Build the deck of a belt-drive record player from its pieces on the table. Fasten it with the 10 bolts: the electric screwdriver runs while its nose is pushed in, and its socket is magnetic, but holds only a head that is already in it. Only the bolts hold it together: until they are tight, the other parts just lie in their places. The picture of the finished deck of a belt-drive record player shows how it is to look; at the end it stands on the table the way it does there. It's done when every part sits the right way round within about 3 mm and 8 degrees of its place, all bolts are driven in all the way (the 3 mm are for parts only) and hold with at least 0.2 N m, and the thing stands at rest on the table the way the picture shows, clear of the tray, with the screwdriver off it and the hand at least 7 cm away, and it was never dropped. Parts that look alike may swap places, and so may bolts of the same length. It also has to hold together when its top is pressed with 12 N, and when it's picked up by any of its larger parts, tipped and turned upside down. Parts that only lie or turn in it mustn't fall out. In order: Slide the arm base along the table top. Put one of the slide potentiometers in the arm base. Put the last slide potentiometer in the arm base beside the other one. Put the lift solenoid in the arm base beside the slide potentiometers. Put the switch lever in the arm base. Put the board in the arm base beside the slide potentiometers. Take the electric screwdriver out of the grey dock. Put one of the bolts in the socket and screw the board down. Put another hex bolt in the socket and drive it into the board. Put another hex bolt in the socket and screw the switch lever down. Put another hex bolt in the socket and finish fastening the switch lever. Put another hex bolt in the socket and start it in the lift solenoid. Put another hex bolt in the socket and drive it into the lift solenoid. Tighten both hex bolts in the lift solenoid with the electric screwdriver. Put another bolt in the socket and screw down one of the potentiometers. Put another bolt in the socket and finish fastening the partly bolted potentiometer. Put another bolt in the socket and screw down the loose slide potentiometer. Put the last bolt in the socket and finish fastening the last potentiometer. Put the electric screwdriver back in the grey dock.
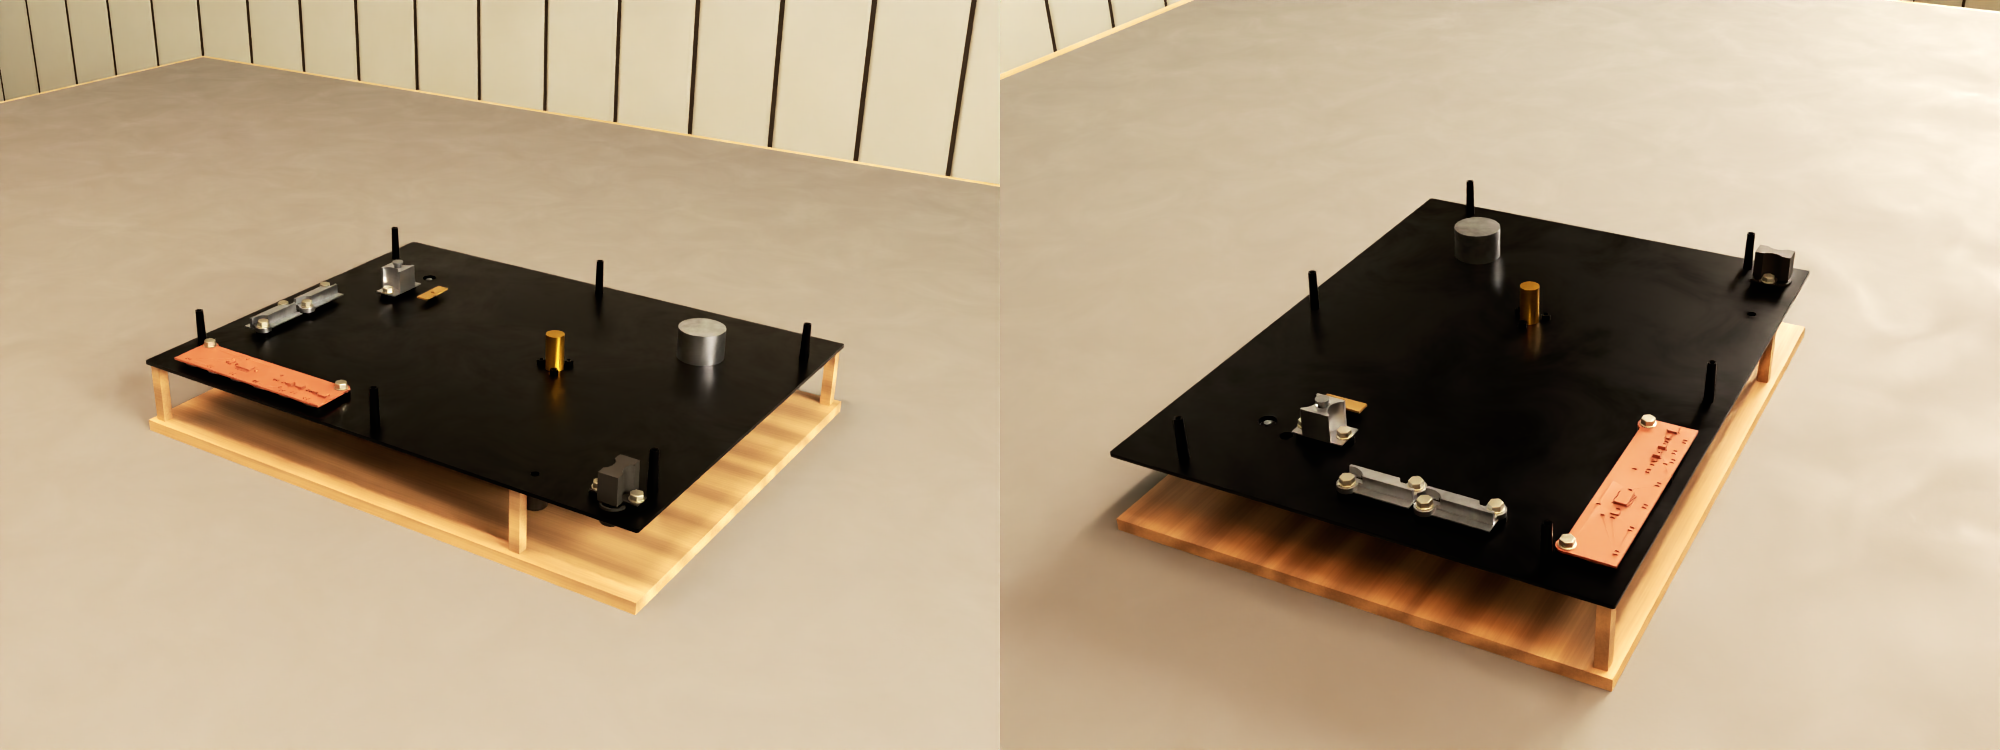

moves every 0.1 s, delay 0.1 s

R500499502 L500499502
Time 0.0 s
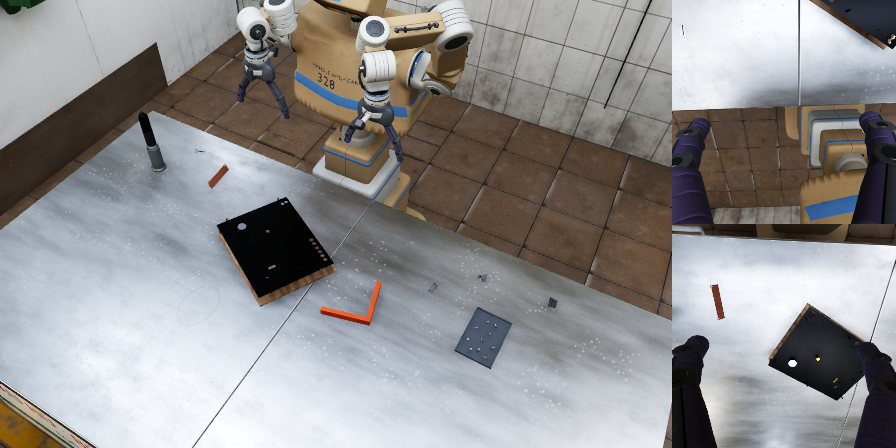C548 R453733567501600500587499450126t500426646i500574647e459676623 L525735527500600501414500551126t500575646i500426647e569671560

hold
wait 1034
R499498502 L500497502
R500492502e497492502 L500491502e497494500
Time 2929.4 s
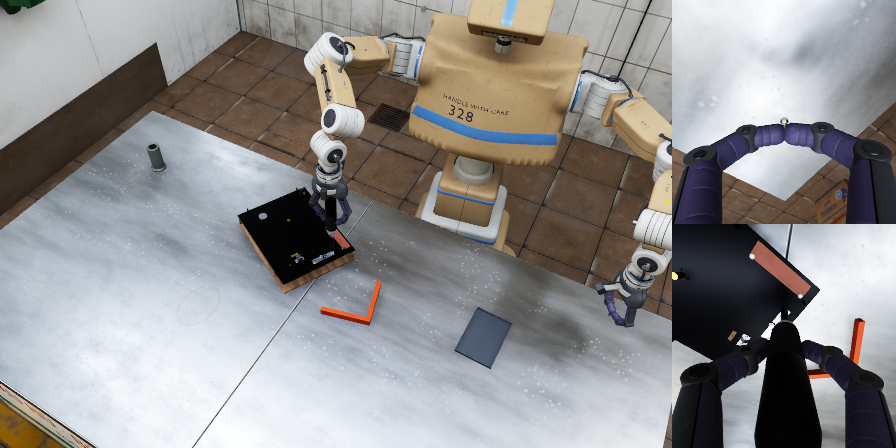C548 R498772499503600497592496461022t500482646i500520646e497687554 L667790437500600501486499599000t500507630i500494630e689710483

hold
hold
R501499501
hold
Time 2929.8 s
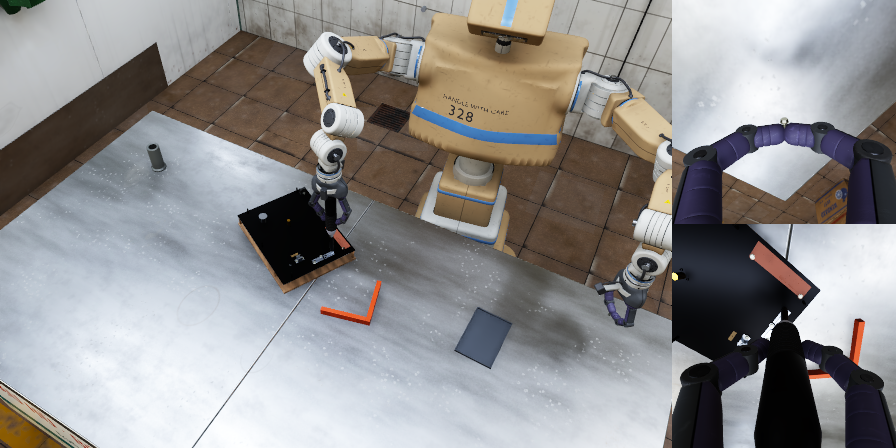C548 R498772499503600497592496461022t500482646i500520646e497687554 L667790437500600501486499599000t500507630i500494630e689710483

hold
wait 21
R501499503
R500499504
R500500503
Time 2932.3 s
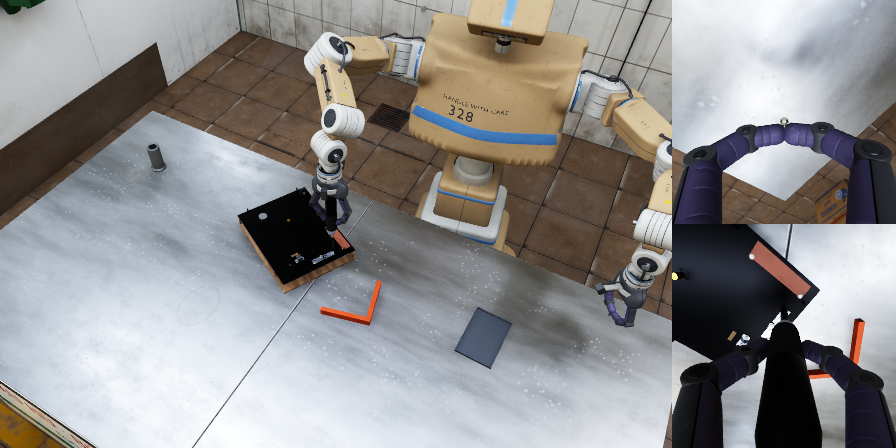C548 R499772500502600497592496461022t500482646i500520646e497687555 L667790436500600501486499599000t500507630i500494630e689710483

hold
hold
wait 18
R501500501
R501504501
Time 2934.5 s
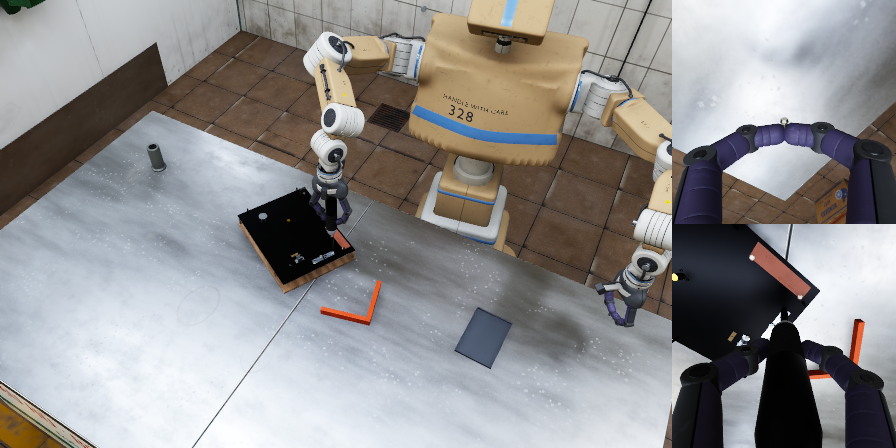C548 R499772500503600497592496461022t500482646i500520646e497687554 L667790437500600501486499599000t500507630i500494630e689710483

R500507502
R500507502
R500507502
R500508502
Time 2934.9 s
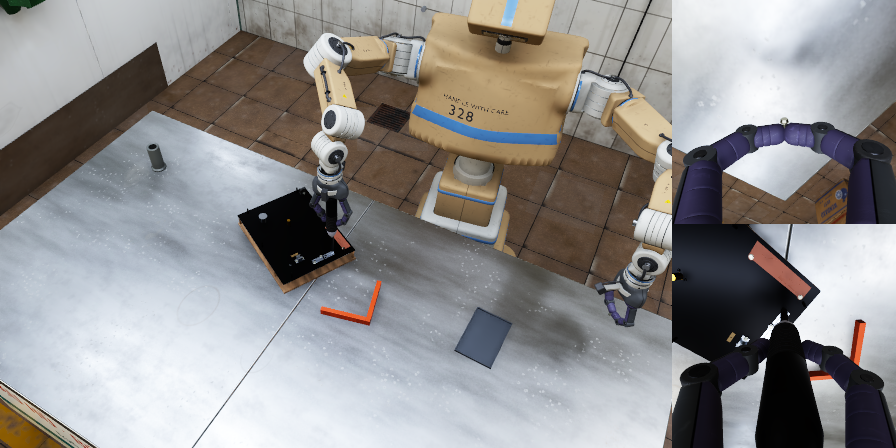C548 R499773500502600496592497461022t500482645i500520646e497688554 L667790437500600501486499599000t500507630i500494630e689710483

R500508502i500460478
hold
R499509502
hold
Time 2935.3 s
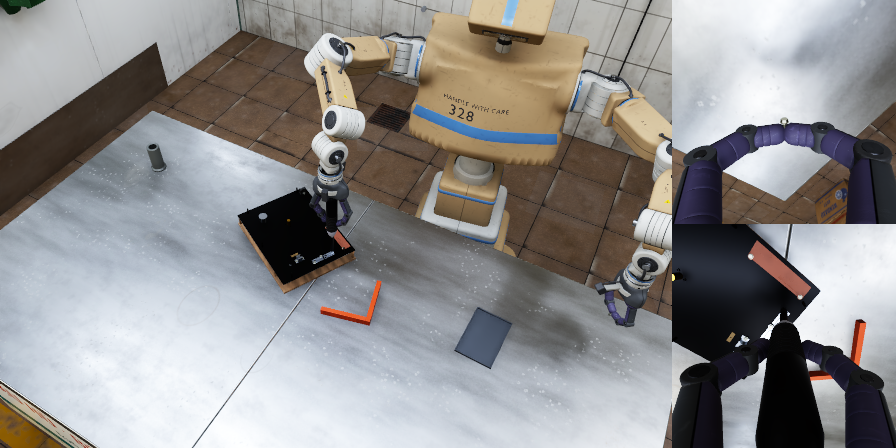C548 R499773499502600496592497461022t500482645i500520645e497689554 L667790437500600501486499599000t500507630i500494630e688710483

hold
hold
hold
hold
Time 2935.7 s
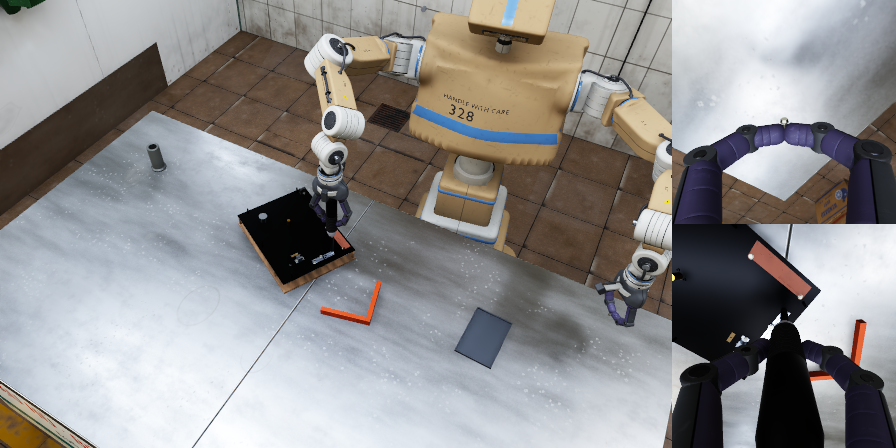C548 R499773499502600497592497461022t500482645i500520645e497689554 L667790437500600501486499599000t500507630i500494630e688710483

hold
hold
hold
R500508503
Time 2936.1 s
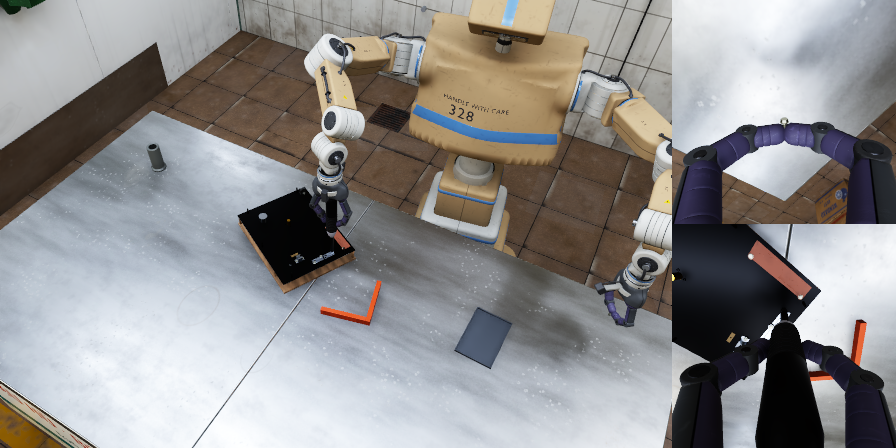C548 R499774499502600497592497461022t500482645i500520646e497689554 L667790437500600501486499599000t500507630i500494630e688710483

R500509503
hold
R500508502
hold
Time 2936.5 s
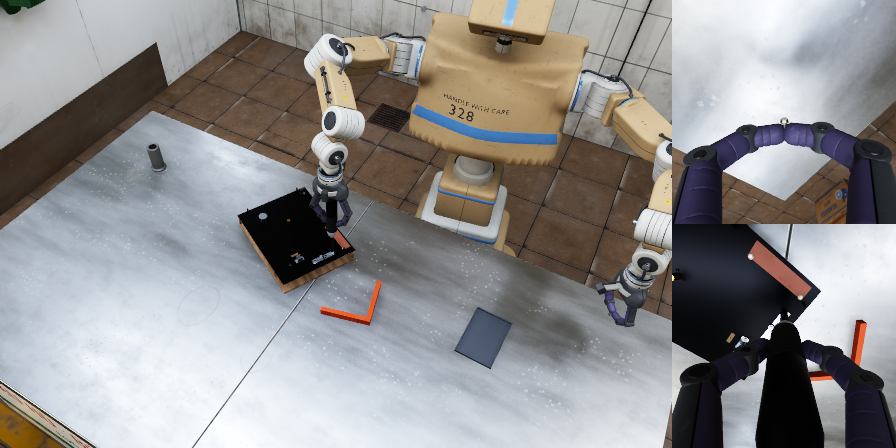C548 R499774499502600496592497461022t500482645i500520646e497689554 L667790437500600501486499599000t500507630i500494630e688710483

hold
R500509503
hold
hold
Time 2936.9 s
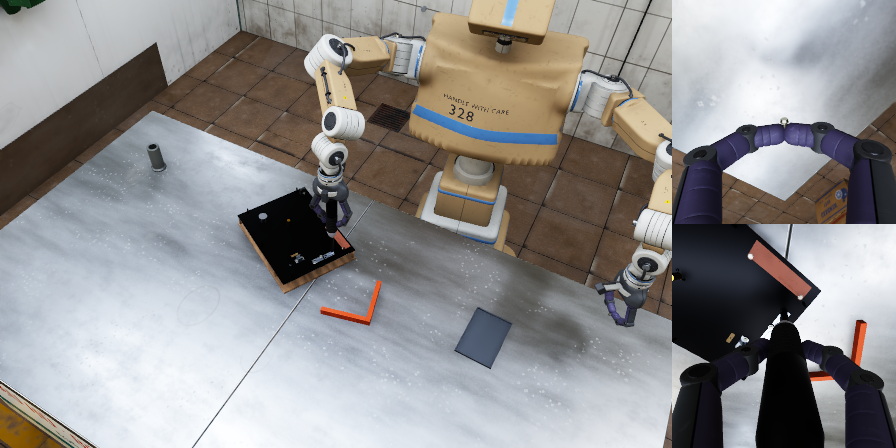C548 R499774500502600497592497461022t500482645i500520645e497689554 L667790437500600501486499599000t500507630i500494630e688710483

hold
hold
hold
hold
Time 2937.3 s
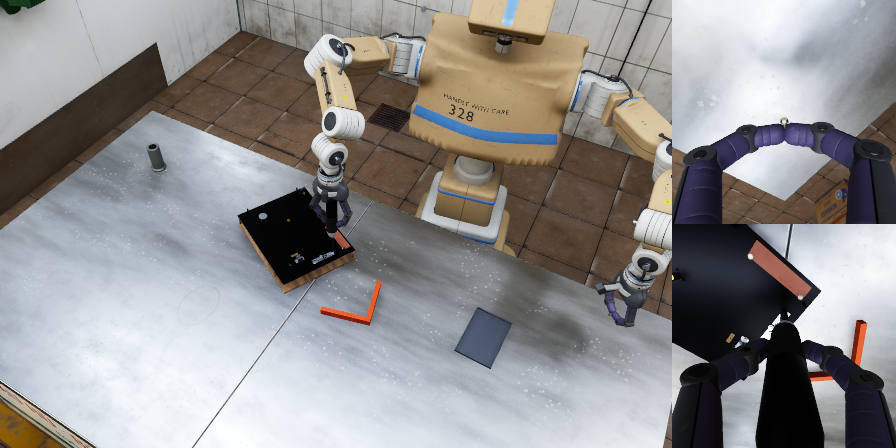C548 R499774499502600497592497461022t500482645i500520646e497689554 L667790437500600501486499599000t500507630i500494630e688710483

hold
R500509503
hold
hold
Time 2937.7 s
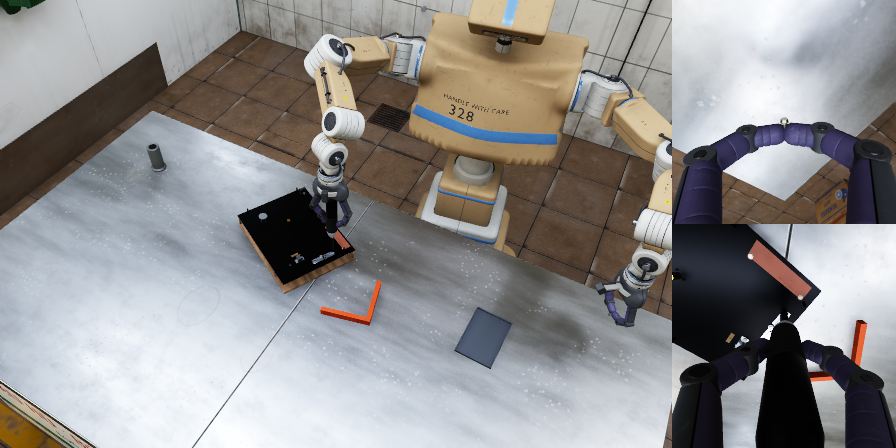C548 R499774500502600496592497461022t500482645i500520646e497689554 L667790437500600501486499599000t500507630i500494630e688710483

hold
hold
hold
hold
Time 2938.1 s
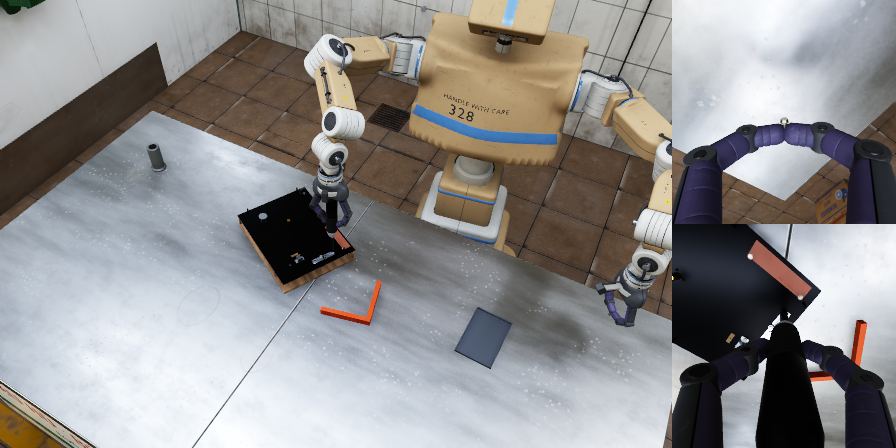C548 R499774499502600496592497461022t500482645i500520645e497689554 L667790437500600501486499599000t500507630i500494630e688710483

hold
hold
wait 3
Re488539493
hold
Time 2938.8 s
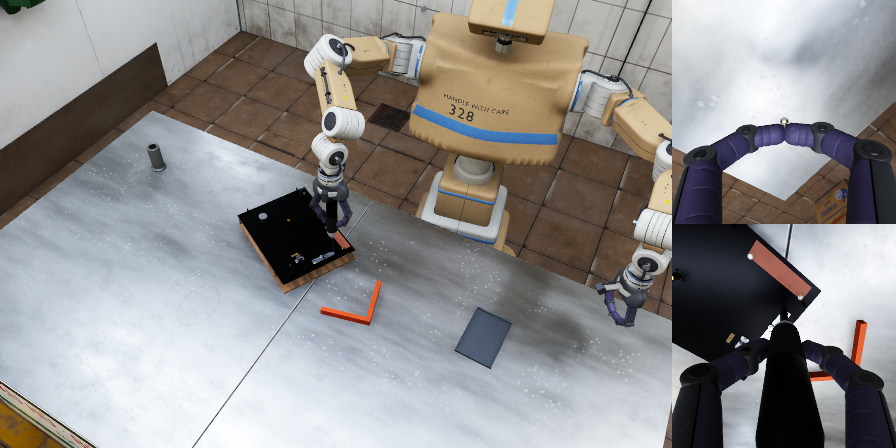C548 R499774499502600496592497461022t500482645i500520646e495693553 L667790437500600501486499599000t500507630i500494630e688710483

hold
hold
R500508503
hold
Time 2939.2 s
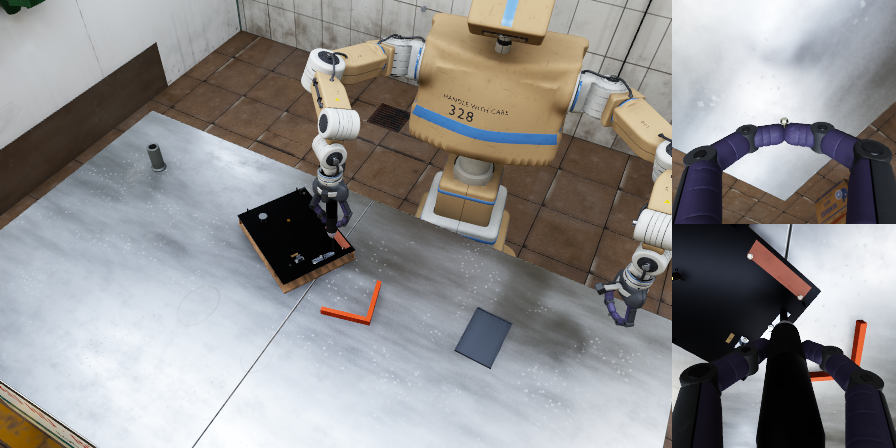C548 R499774499502600496592497461022t500482645i500520645e494697553 L667790437500600501486499599000t500507630i500494630e688710483

hold
hold
hold
hold
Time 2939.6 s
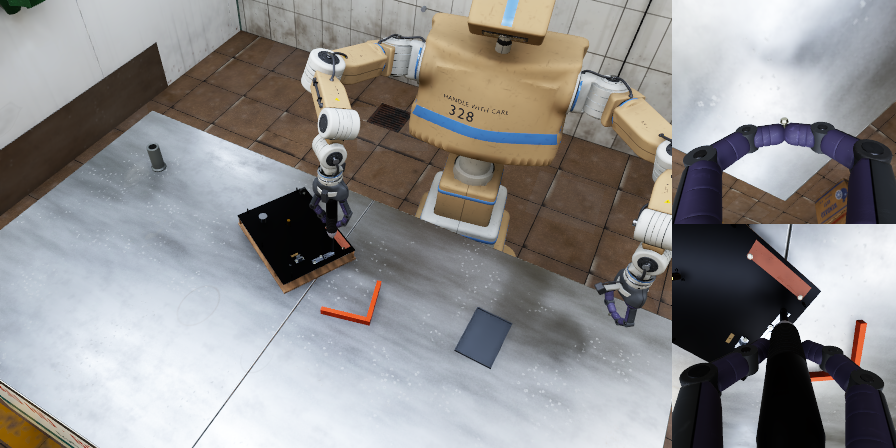C548 R499774500502600496592496461022t500482645i500520645e494697553 L667790437500600501486499599000t500507630i500494630e688710483

hold
hold
hold
hold
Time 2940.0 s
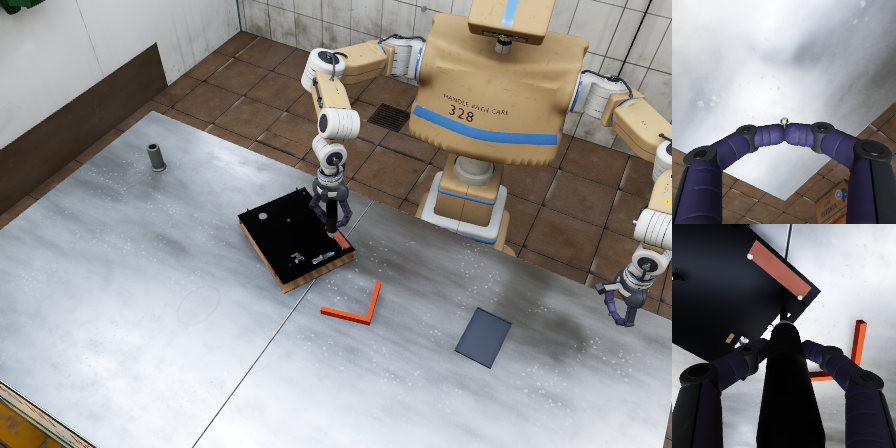C548 R499774500502600496592496461022t500482645i500520645e494697553 L667790437500600501486499599000t500507630i500494630e688710483

R499503502
R499497503500500500500e503494499
R501496506498500502500
R503498511494500503500e487494516
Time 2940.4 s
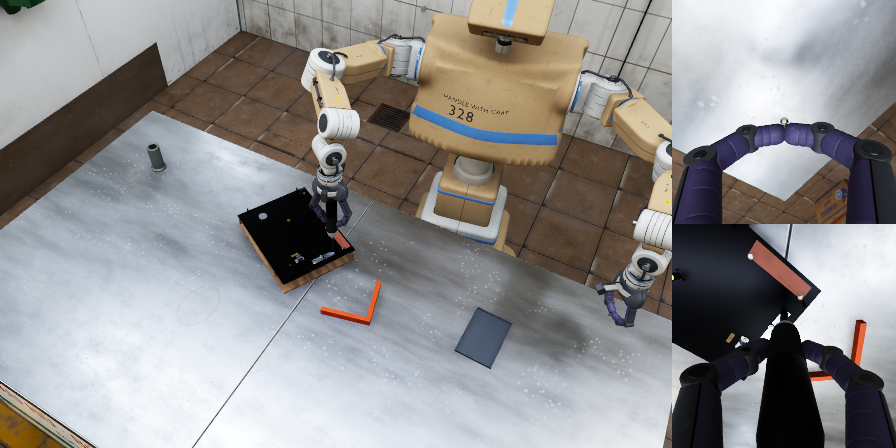C548 R499773500502600496592497461022t500482645i500521646e493695554 L667790436500600501486499599000t500507630i500494630e688710483

R503498510494500502500
R502495507
R500493501502500500500e508493495
R499491498504500499500
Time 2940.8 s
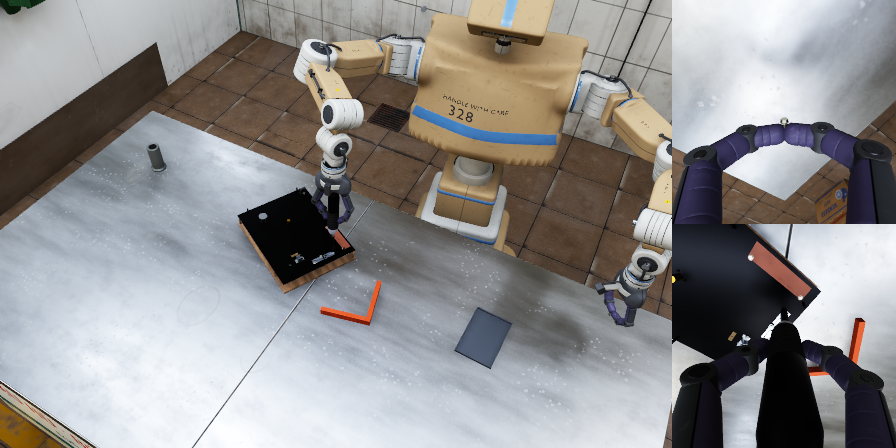C548 R500773502500600490592497461022t500482645i500521646e490693558 L667790437500600501486499599000t500507630i500494630e689710483

R498492496504500498500e516493486
R497494495504500498500
R498495497
hold
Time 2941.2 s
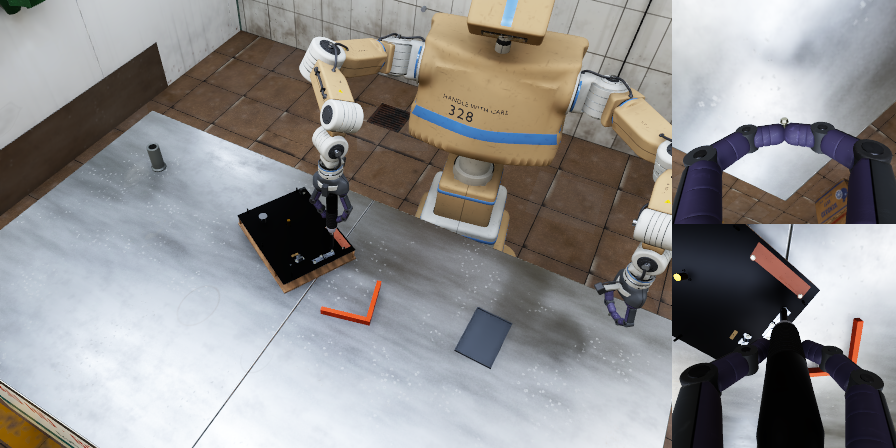C548 R499770500502600496592497461022t500482645i500521646e495691554 L667790436500600501486499599000t500507630i500494630e689710483

R500498502500500500500
hold
hold
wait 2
Ri500460477
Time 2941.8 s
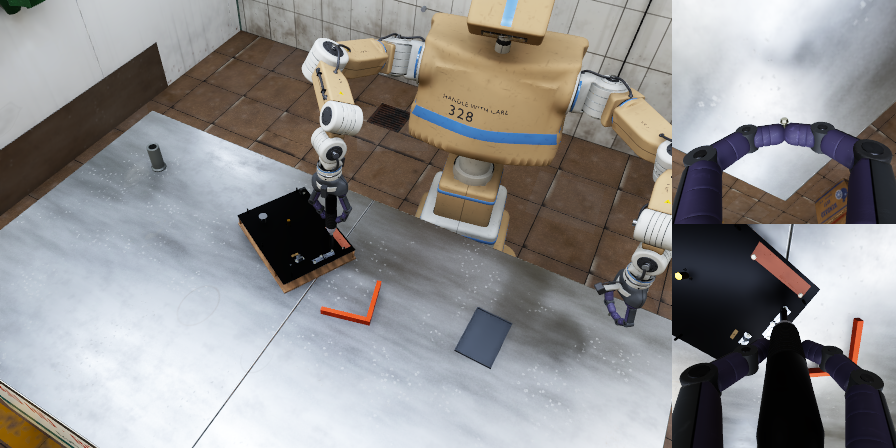C548 R498770500502600497592497461022t500482645i500520646e495691554 L667790437500600501486499599000t500507630i500494630e689710483

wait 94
Rt500528486
hold
hold
hold
hold
hold
hold
hold
hold
hold
hold
hold
hold
hold
hold
hold
hold
hold
hold
hold
hold
hold
hold
R501494501e506496497
R501491501
R501490502e507493498
R500492502
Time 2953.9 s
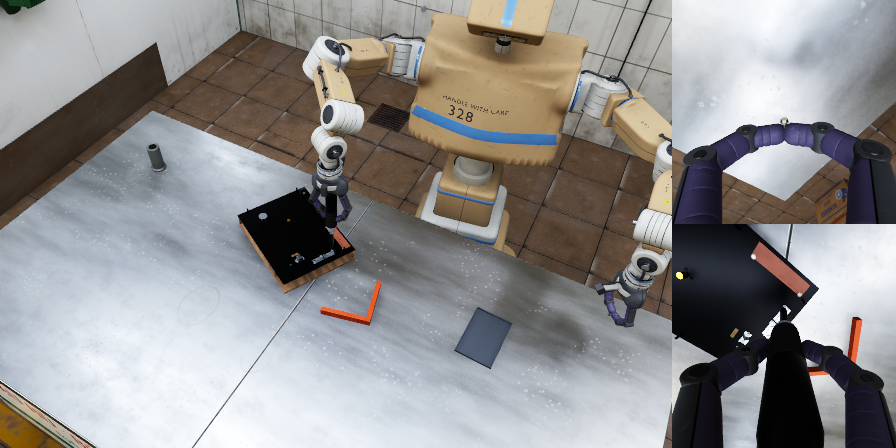C548 R499768500502600497592497461022t500482645i500520646e497688554 L667790437500600501486499599000t500507630i500494630e689710483

R499494502
hold
hold
R501499502
